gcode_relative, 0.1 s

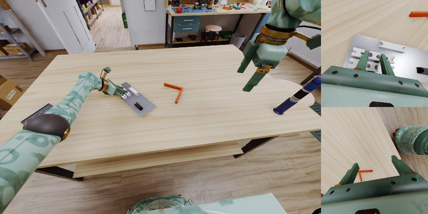R 470 -338 273, 0 0 -100, -94 35 0, 95. L 743 162 25, 43 -56 -70, -79 -61 0, 35. Base. Camera 179 -9 520, 62 -8 -78, -12 -99 0

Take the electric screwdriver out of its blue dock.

T2 G91 G1 X0.0 Y0.0 Z0.0 A0.0 B0.0 C0.0 S45.8
